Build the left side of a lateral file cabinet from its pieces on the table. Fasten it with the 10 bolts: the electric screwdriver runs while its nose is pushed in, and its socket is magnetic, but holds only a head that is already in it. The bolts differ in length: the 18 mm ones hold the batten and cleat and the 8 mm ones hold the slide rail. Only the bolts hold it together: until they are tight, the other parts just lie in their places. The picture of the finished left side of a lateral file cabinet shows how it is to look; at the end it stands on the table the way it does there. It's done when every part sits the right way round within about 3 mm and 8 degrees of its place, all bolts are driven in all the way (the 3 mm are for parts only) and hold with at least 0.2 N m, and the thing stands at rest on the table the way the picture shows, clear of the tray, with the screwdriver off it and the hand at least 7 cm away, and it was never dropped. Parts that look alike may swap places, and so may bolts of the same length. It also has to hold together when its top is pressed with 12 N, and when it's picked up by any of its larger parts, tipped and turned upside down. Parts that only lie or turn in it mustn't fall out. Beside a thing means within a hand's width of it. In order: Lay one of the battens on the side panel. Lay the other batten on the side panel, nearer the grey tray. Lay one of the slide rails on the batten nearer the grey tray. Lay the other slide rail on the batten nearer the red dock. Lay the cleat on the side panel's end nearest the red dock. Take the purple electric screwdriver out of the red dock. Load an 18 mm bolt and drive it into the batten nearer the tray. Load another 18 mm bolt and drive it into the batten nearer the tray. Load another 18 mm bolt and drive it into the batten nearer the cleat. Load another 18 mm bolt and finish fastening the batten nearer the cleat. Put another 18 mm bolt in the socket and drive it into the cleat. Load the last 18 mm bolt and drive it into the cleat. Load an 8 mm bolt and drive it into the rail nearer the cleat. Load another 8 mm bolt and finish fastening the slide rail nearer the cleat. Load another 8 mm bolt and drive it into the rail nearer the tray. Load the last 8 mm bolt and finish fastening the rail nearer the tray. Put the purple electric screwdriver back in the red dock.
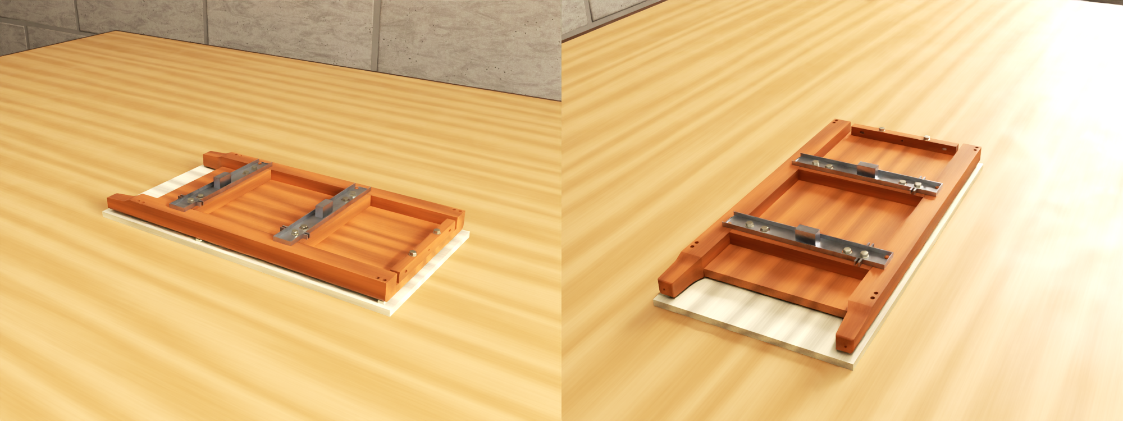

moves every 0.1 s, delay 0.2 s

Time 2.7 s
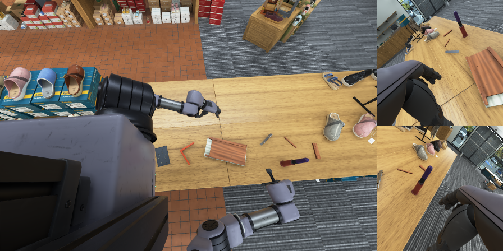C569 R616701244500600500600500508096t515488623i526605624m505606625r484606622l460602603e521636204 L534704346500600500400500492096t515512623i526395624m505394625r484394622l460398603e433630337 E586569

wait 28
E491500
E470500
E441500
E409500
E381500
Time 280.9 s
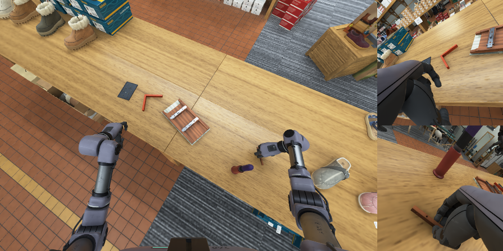C569 R611717285500600500401500485007t516536622i521558623m505558623r489540561l473537556e600635228 L411678306500600500500500400026t516482608i523425610m505456574r489460566l473462559e413647202 E500569

hold
Rt499496501i500503501
Rt499495501
hold
hold
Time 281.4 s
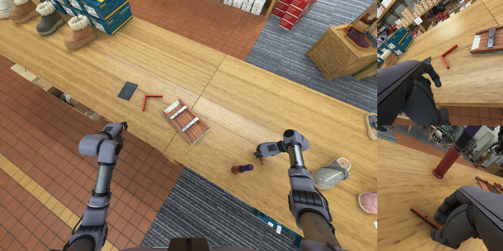C569 R611717285500600500401500485020t515530624i522566625m505564625r489540566l473537559e600636228 L411678306500600500500500400026t516482608i523425610m505456574r489460566l473462559e413647202 E500569

hold
Ri500500501
hold
hold
Rt500498500i500500499
hold
Rt500499500
Rt501500500
Ri500499500
hold
Rt500501500
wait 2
Rt500501500
hold
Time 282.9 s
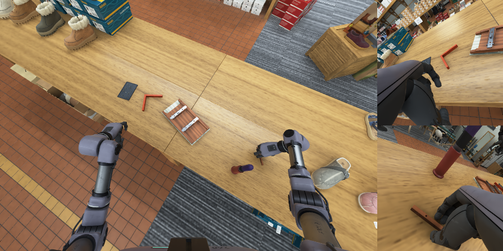C569 R612717285501600500401501485021t515528625i522564625m505564625r489540566l473537559e600636228 L411678306500600500500500400026t516482608i523425610m505456574r489460566l473462559e413647202 E500569

R499501499500500501500t500502500
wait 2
Rt501502499
hold
Rt501503499
Ri500499500m500499500
Rt500504500i500496500m500496500
Rm500495500
R500500500i500495500m500495500
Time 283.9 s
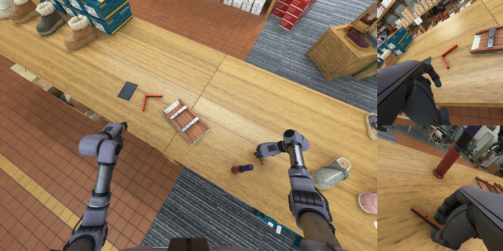C569 R611717285500600500401500485019t515530624i522564625m505564625r489540566l473537559e600635228 L411678306500600500500500400026t516482608i523425610m505456574r489460566l473462559e413647202 E500569

Rt500503500i500495500m500495500
Rt500503500i500495500m500495500
Rt500503500i500495500m500495500
Rt500503500i499494500m500495500
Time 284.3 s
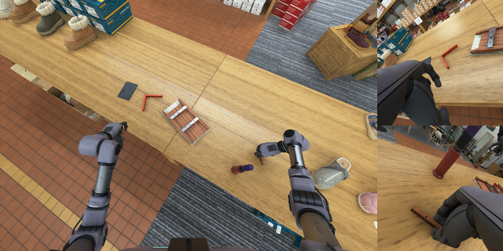C569 R611717285500600500401500485010t515533624i521559625m505558625r489540566l473537559e600635228 L411678306500600500500500400026t516482608i523425610m505456574r489460566l473462559e413647202 E500569

Rt500499500i499494500m500500499
Rt500504499i500497499m500498499
Rt501509497i500496497m500497498r500501498l500500498
Rt501513496i500496497m500495498r500500497
